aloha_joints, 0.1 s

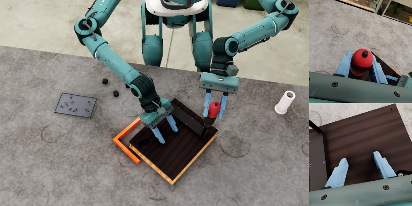R joints 78 36 -85 75 -99 48 0, 649 -137 826, 48 39 -79, 63 -77 0, 56. L joints 91 15 -82 75 -133 57 56, 684 -10 1004, 80 -26 -54, -27 -96 6, 33. Torso joints 291. Base. Camera 1154 -239 1830, -54 6 -84, 10 100 0
[1.588, 0.260, -1.433, 1.310, -2.330, 0.995, 0.982, 0.30, 1.360, 0.620, -1.477, 1.311, -1.735, 0.832, 0.007, 0.51, 0.291, 0.000, 0.000, 0.000]

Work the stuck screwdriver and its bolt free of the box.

[1.590, 0.271, -1.427, 1.309, -2.294, 1.007, 0.958, 0.09, 1.345, 0.603, -1.488, 1.280, -1.735, 0.831, -0.004, 0.51, 0.290, 0.000, 0.000, 0.000]
